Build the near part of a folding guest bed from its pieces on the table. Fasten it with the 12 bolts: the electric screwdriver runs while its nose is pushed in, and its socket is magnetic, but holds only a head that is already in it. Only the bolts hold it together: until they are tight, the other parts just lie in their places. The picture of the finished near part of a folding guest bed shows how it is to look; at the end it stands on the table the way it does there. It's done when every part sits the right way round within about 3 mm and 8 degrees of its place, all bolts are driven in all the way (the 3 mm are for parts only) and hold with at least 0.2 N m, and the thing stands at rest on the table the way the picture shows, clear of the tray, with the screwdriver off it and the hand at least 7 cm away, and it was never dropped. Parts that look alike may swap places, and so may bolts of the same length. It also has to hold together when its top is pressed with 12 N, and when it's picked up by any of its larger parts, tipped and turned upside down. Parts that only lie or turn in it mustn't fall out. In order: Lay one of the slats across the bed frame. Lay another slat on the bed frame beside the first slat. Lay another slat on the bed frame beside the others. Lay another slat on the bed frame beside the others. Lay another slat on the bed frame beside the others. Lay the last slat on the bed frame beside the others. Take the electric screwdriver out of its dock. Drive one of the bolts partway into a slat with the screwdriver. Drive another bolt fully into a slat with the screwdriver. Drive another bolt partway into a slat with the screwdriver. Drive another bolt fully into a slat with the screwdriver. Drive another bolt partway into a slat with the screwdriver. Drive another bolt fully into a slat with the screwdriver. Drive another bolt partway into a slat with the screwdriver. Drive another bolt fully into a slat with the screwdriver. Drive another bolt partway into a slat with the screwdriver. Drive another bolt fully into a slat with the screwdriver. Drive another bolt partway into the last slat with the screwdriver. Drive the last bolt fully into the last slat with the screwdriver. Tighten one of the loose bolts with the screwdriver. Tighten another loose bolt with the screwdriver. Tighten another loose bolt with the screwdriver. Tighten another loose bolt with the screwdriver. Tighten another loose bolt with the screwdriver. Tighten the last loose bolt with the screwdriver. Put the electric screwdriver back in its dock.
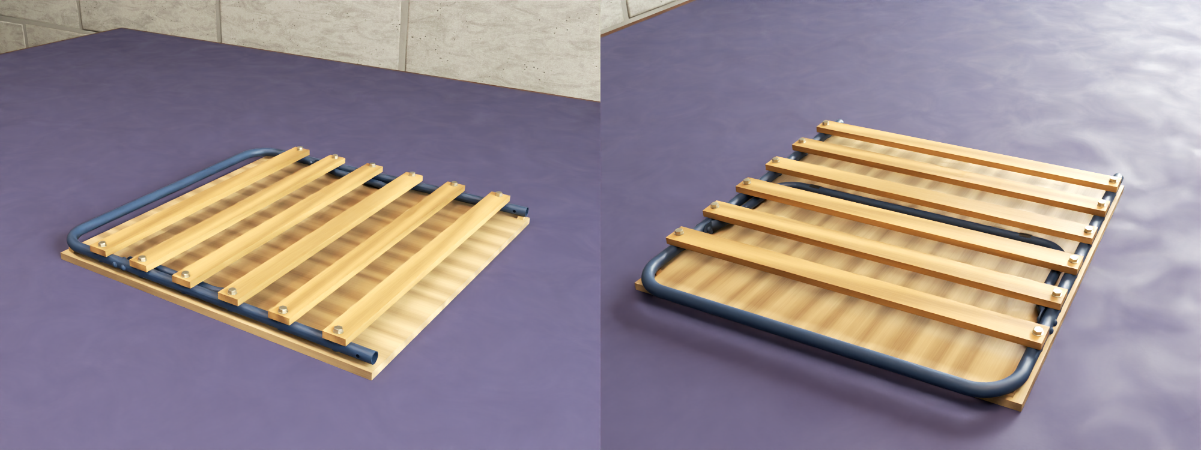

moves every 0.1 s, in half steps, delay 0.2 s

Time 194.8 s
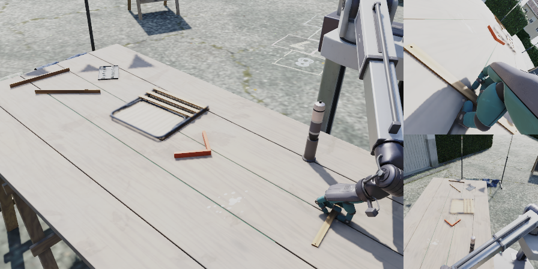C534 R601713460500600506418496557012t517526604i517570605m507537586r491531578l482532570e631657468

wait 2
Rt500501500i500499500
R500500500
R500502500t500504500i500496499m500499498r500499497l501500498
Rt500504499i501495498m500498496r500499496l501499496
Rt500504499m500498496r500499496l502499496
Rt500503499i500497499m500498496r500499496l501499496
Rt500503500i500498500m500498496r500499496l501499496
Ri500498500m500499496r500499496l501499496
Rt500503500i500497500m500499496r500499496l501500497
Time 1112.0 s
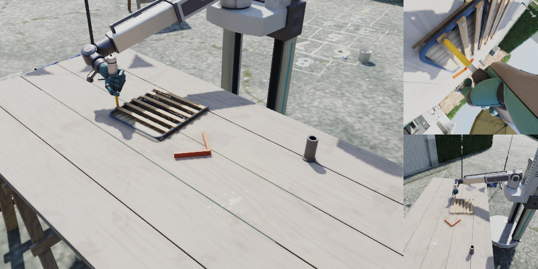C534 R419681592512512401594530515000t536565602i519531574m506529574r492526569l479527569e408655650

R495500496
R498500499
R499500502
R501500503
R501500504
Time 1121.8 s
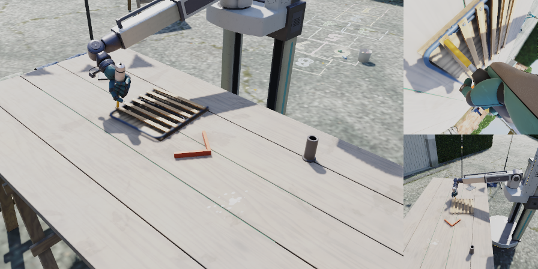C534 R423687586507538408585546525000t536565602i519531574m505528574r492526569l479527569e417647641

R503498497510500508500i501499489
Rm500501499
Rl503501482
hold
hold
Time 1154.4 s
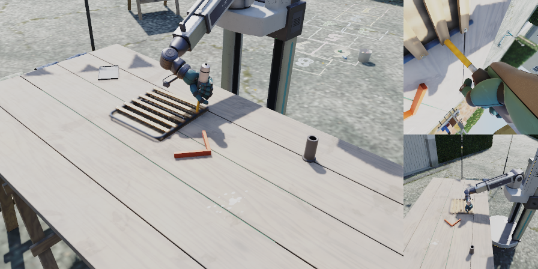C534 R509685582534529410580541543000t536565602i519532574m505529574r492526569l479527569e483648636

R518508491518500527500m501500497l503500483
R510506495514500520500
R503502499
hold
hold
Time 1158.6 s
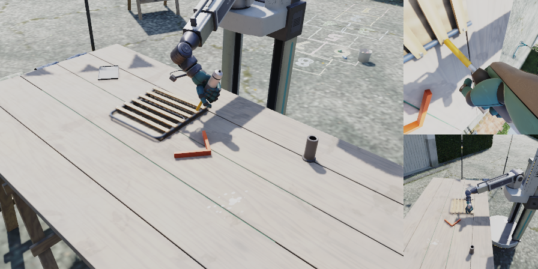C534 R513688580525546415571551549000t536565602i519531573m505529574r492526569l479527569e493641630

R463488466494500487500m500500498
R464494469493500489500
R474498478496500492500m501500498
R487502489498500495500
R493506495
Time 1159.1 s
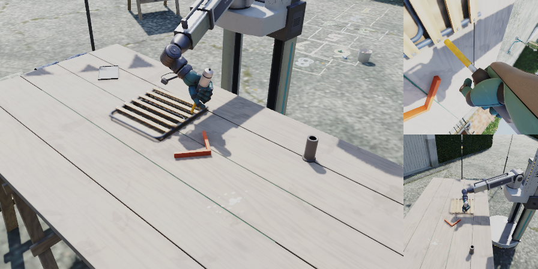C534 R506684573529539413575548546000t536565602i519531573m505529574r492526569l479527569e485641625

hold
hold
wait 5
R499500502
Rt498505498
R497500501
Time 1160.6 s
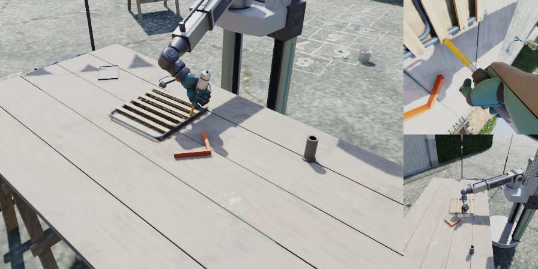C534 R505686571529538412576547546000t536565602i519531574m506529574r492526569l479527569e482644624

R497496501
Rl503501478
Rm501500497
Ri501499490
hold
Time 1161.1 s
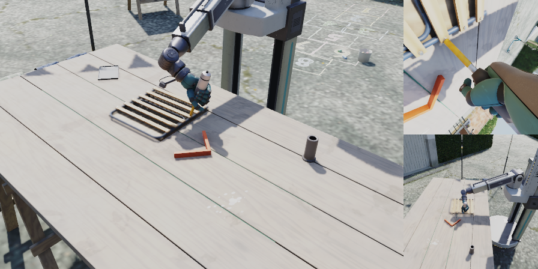C534 R505686571529538412576547546000t537565602i520531574m505529574r492526569l479527569e483644624

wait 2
R497498503t498505496
R497500503i500499490
R497500503
R495500502
Rt498504498
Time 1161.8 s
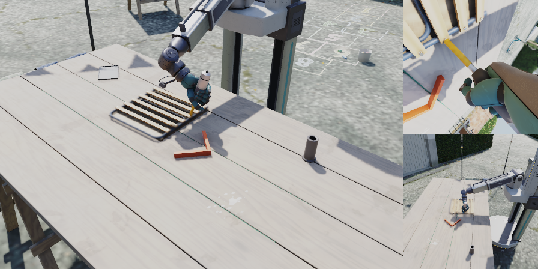C534 R505687572529538412576547546000t537566601i519531574m506529574r492526569l479527569e482644624

R495498502m500501498
R495498502
R495498502
R490494505496498492500
R487492508492498487500t498504499m499500497
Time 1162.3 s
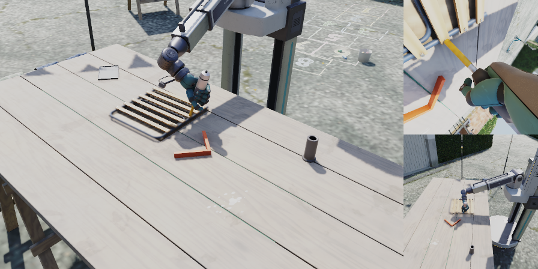C534 R504687572529538412576547546000t537566601i519531574m506529574r492526569l479527569e482644624

R481490512488500479500
R476492515485500476500
R476494515484498473500t497504498
R478496514485498476500
R482500511488500481500t497504497m501500498
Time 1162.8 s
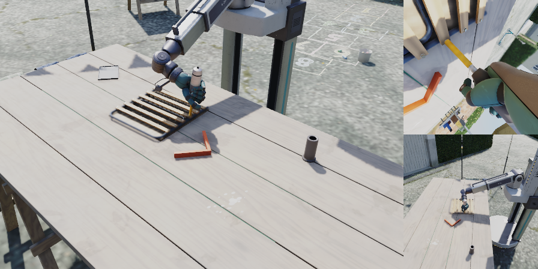C534 R501684574534524409583538541000t537565602i519531574m505529574r492526569l479527569e476649628

R485500507492500487500
hold
Ri501499490m500499497
R497504503498500499500
hold
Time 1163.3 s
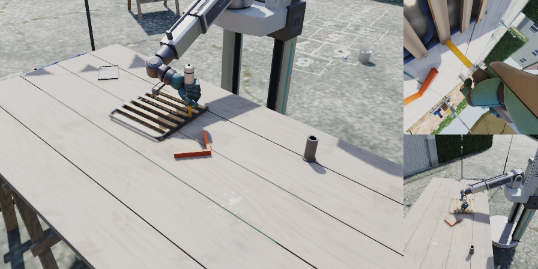C534 R498682576537513408587530539000t536566601i519531574m506529574r492526569l479527569e470655631

hold
hold
Ri502499490
hold
R498504499
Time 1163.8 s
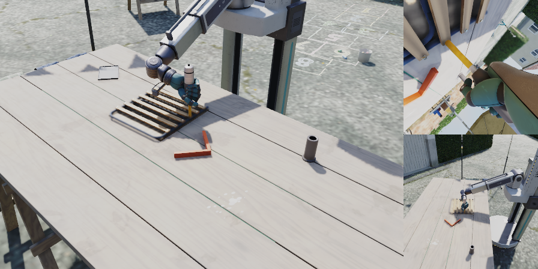C534 R497682576536512408587530538000t536565601i519531574m505529574r492526569l479527569e469655631

hold
R499506502m500500498
hold
R500504500t498503498
R500504500500498500500i501500490
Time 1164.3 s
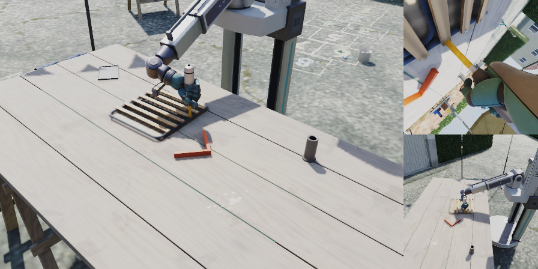C534 R498683576536512408587530538000t536565602i519531574m505529574r492526569l479527569e470655631

hold
hold
hold
R498506499
Rt499504498
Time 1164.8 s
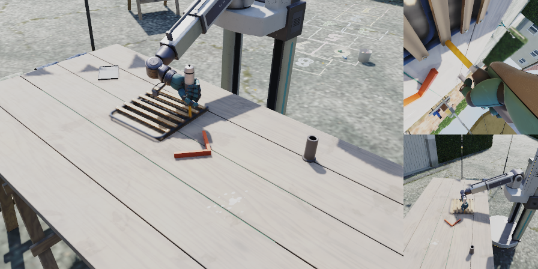C534 R498683576537513408587530539000t536565601i519532574m505529574r492526569l479527569e470655630

Rm501501497
Rl504502479
Ri501499490
hold
Rm500500497
R499506502
hold
hold
hold
Rl503501479
hold
hold
Rm499500497
hold
Rr501503484
Rt498505498m500499497
hold
Rr500503484
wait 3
Rt497505497
Rm501500498
R497502501
R499500502500500500500
R504504499506500508500
R513508494511500518500
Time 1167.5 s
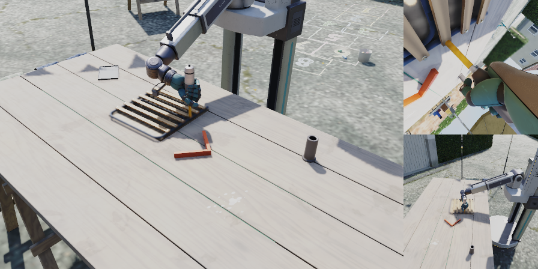C534 R498683576537513408587531539000t536565602i519532573m506529574r492526569l479527569e470655630

R518508489515500524500
R521508488518500527500i501498490
R521510488517500529500
R518508489517500529500t498504497
R518506489517500529500
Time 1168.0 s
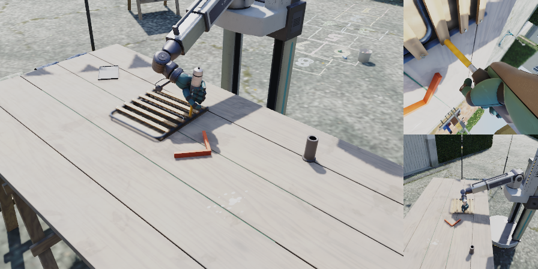C534 R502685573533530411580542544000t536565602i519532574m506529574r492526569l479527569e476649627

R518506489518500527500t498504498m500501497
R510504495512502519500
hold
Rm499500497
Ri500498490
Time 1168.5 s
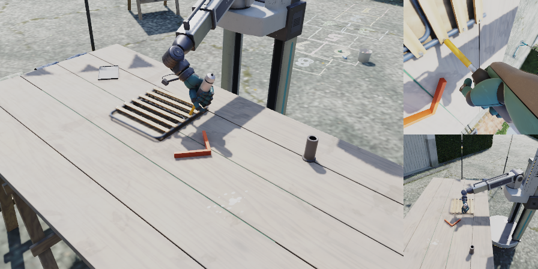C534 R506688571525546415570552549000t536565602i519531573m506529574r492526569l479527569e487641621

hold
hold
Rm500500497
hold
hold
Rr499503484
hold
Ri501499491m501500497
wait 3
Rr500503484
hold
Rm500499497
hold
hold
R498496499
R491488495501500498500
R485480488499500496500l503502479
R472482476497500490500m499500497
R462488468494500487500
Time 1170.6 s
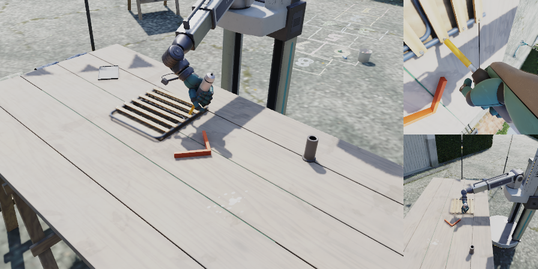C534 R505687570525546415571551548000t536565602i519531574m506529574r492526569l479527569e486641621

R464494469494500487500
R476496479494500492500
R485502488498500495500m500500497
R492506497
R496504501500500500500
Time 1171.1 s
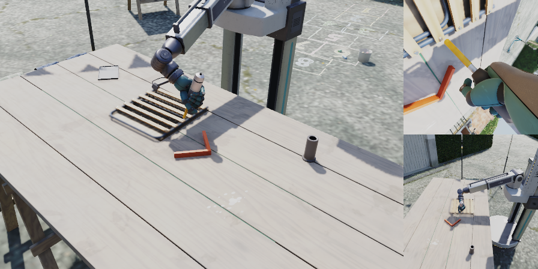C534 R498685563529539413575547546000t536565602i519531574m505529574r492526569l479527569e477642615

hold
Rm501500497r500503485
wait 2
Rm500501497
hold
R497500501
Ri501500490
R497502501
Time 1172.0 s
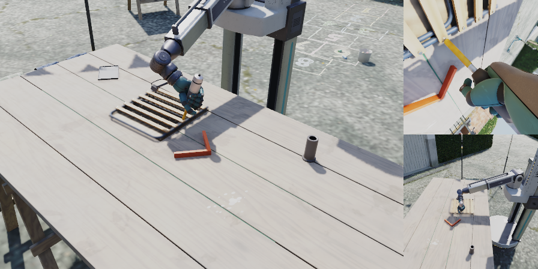C534 R498686563529538412575547546000t536565602i519531574m506529574r492526569l479527569e476644615

hold
R500500500m500500497
R500500500
R497502501
R497498501
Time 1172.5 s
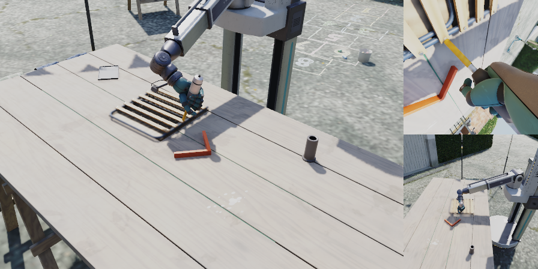C534 R498687563529538412575547546000t536565602i519532573m506529574r492526569l479527569e476645615

hold
Ri501499491
hold
hold
hold
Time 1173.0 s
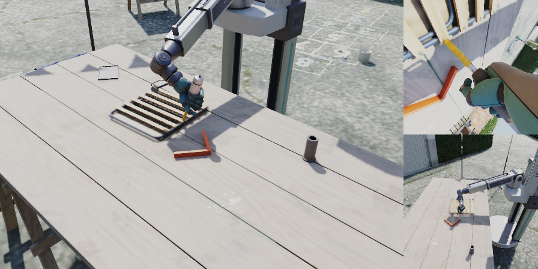C534 R498687563529539412575547546000t536565602i519532573m506529574r492526569l479527569e476644615

Rm500499497
hold
hold
hold
R496498501
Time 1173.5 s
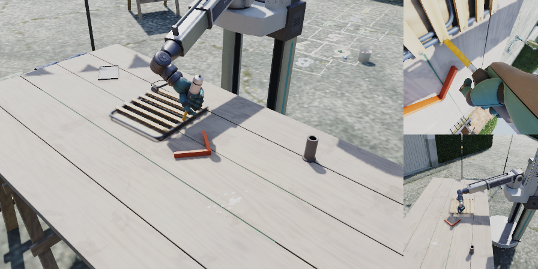C534 R498687563529539412575547546000t536565602i519532573m506529574r492526569l479527569e476645615

hold
R495498502
hold
R495500502
R495498502t498504497i501498491
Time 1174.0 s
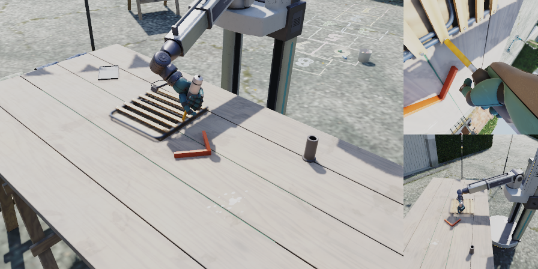C534 R497687563529539412576547546000t536565602i519532573m506529574r492526569l479527569e476644615

R492496504499500497500m499500497
R490494505495500490500
R484492509491498484500t498503498
R479490512486498478500
R476492513484500473500
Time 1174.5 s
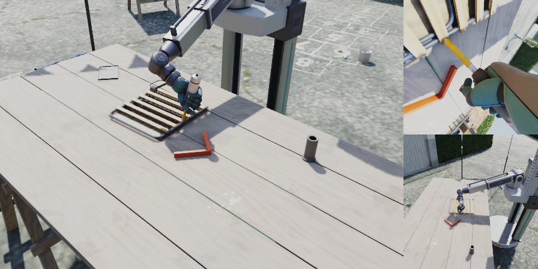C534 R496686564530535411578544544000t536566601i519531573m505529574r492526569l479527569e474645616

R476494515482500473500t498503499m501501497
R478498514484498478500
R482500509487498483500
R487500506492500487500r501503485
Rm500500497
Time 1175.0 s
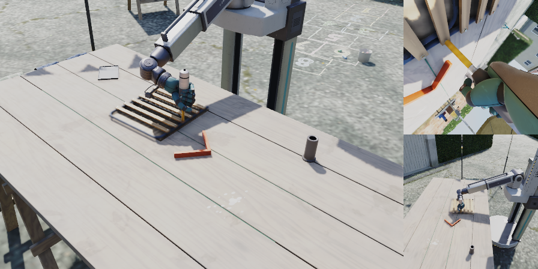C534 R492683567536517408586533540000t536565601i519531574m506529574r492526569l479527569e465653621

hold
hold
R497502501i501499491
hold
R497502501498500499500r500503485
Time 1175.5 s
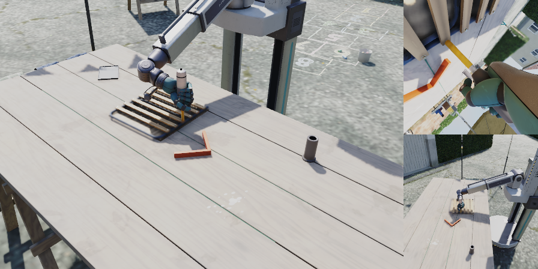C534 R491682567536513408587530539000t536565602i519531574m506529574r492526569l479527569e463656622

R497504501
R498504499
hold
R500504500
hold
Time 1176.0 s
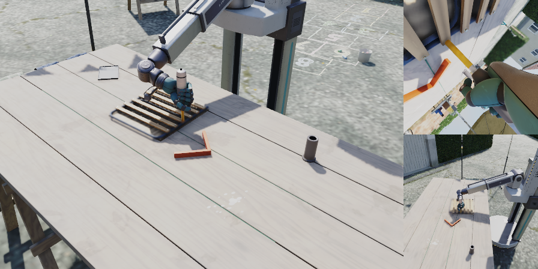C534 R491682567536513408587530539000t536565602i519531573m506529574r492526569l479527569e463656622

hold
hold
R501504498t498504498
hold
hold
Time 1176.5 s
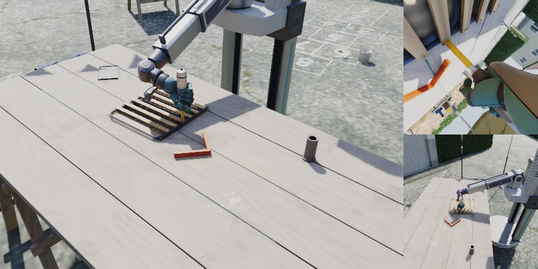C534 R491683567536513408587530539000t536565602i519531573m506529574r492526569l479527569e463656622

R498504499m500499497
Rr499503485
hold
Ri500499491
Rm500500497
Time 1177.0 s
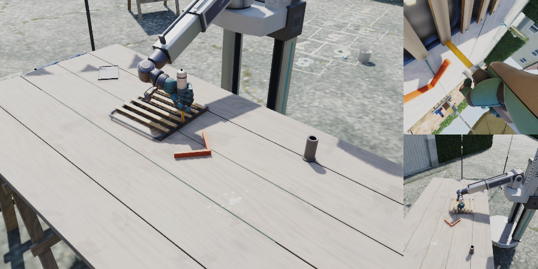C534 R491683567537513408587530539000t536565602i519531573m505528574r491526569l479527569e463656622

hold
hold
R500506500t498505498r500503484
hold
R498504499i501499491
hold
Rt498505497
Rr501503485l502501479
hold
Rm500501497
hold
Rl504501479
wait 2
Rt498505496
Rr500503484l504501479
hold
Ri502500491
Rt498504498m501500497l504500480
R500502500
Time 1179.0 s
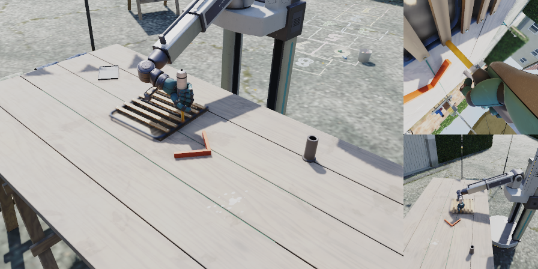C534 R491683567536513408587530539000t536566601i519532573m505529574r492526569l479527569e463656622

R499500502
R504502499502500505500i501499491
R513506494507500515500
R518508489513500524500m500500497
R519508488516500527500l504501481
R519506488516500527500t498504499r499503484
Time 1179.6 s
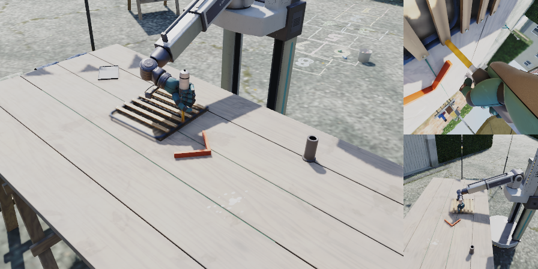C534 R493684566536520409584535540000t536566601i519532574m506529574r492526569l479527569e465653621

R521508488518500527500
R521506488518500527500i500499491m499499497
R518508489517500529500
R513506494514500522500
R503502497
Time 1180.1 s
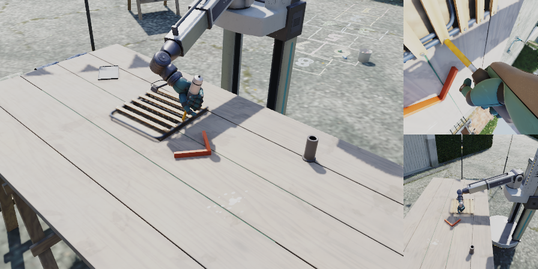C534 R498687563528541413574548547000t537565602i519532574m505529574r491526569l480527569e476644615

hold
Rt497505497
Rm500500497r500503484l503501482
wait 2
R499498502502500501500
Rm501500496
hold
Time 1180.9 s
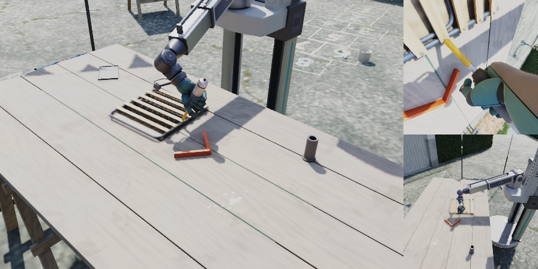C534 R499688562525546415570551549000t536565602i519532573m505529574r492526569l479527569e480642612

Ri501498491
Rt498504497m500501497
hold
hold
hold
hold
hold
hold
Rm500500496
hold
Rl503501483
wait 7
Rl504501483
hold
Rr500503484
Rt498503499
hold
Rl503501483
Rm499499496
hold
hold
R497496501t498504498
R493488495501500498500
R487478489499500496500
R476480479496500492500m501500497
R464486469494500487500
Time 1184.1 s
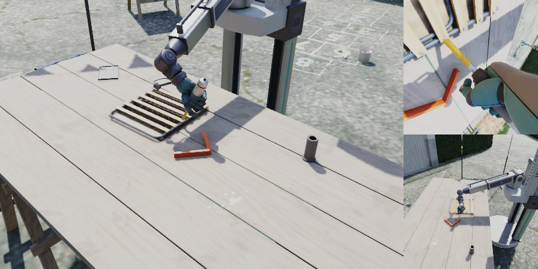C534 R499688562525547415570551549000t536565602i519531574m505528574r492526569l479527569e480641612

R465492467494500487500
R471496475494500492500t498504497
R483500488496500494500
R493504495
Ri501499491
